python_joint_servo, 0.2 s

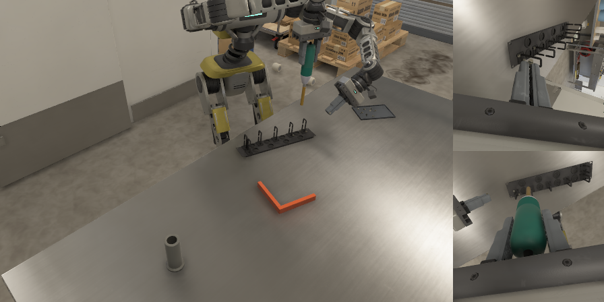R joints 111 4 -88 58 -74 104 56, 498 -1 1092, 0 0 -100, 0 -100 0, 36. L joints 65 53 -78 86 -54 57 -2, 484 141 857, 3 -80 -61, -27 -59 76, 2. Torso joints 361. Base. Camera 1400 -678 1590, -72 32 -62, 40 92 0
right.servo_j([1.946, 0.068, -1.530, 1.007, -1.284, 1.817, 0.981])
right.gripper.move(0.036)
left.servo_j([1.126, 0.916, -1.353, 1.506, -0.942, 0.991, -0.030])
left.gripper.move(0.002)
torso.move(0.361)
base.move(0.000, 0.000, 0.000)

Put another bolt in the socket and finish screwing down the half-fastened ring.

right.servo_j([1.948, 0.068, -1.529, 1.006, -1.283, 1.819, 0.981])
right.gripper.move(0.026)
left.servo_j([1.046, 0.846, -1.259, 1.486, -0.916, 0.962, -0.389])
left.gripper.move(0.000)
